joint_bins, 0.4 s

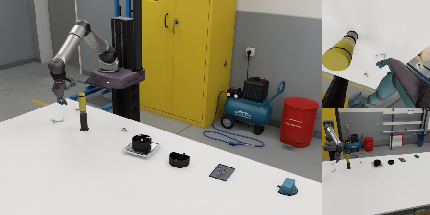R joints -13 52 11 61 -20 96 22, 508 132 174, -85 -27 -46, 52 -22 -83, 96, tips 15 -12 123, 24 106 124, 6 107 126, -10 40 66, -22 40 59. Torso joints 629. Base. Camera 1734 1643 880, -75 -54 -38, -59 81 1

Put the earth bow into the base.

145 146 141 117 140 130 17 255 128 128 128 128 128 128 128 128 128 128 128 128 128 128 128 128 128 128 128
